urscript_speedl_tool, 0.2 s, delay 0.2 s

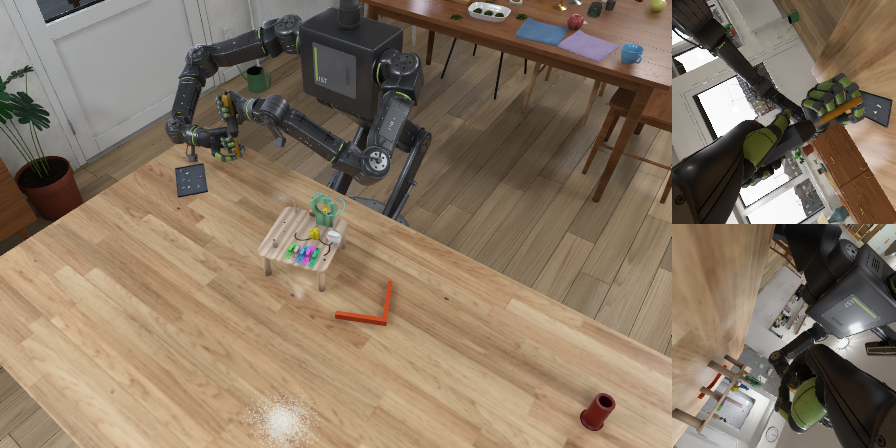R -320 975 1236, 52 6 -85, 86 -1 52, 0, tips 18 40 106, 19 53 108, 6 43 69, -10 41 62, -22 40 56. L -360 835 1232, -95 30 -10, 7 -10 -99, 0, tips 64 -97 78, 21 -38 82, 5 -30 64, -11 -29 60, -28 -39 69. Base. Camera 1890, -1 71 70, 100 2 0

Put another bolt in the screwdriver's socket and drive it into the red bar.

speedl(in_tool([-0.002, 0.021, 0.018, 0.00, 0.00, 0.00]), a=5) # right
rq_move(255) # right
set_thumb([0.000, 0.000, 0.000]) # right
set_index([0.000, 0.000, 0.000]) # right
set_middle([0.000, 0.000, 0.000]) # right
set_ring([0.000, 0.000, 0.000]) # right
set_little([0.000, 0.000, 0.000]) # right
speedl(in_tool([0.000, 0.000, 0.000, 0.00, 0.00, 0.00]), a=5) # left
rq_move(255) # left
set_thumb([0.000, 0.000, 0.000]) # left
set_index([0.000, 0.000, 0.000]) # left
set_middle([0.000, 0.000, 0.000]) # left
set_ring([0.000, 0.000, 0.000]) # left
set_little([0.000, 0.000, 0.000]) # left
set_base([0.000, 0.000, 0.00])
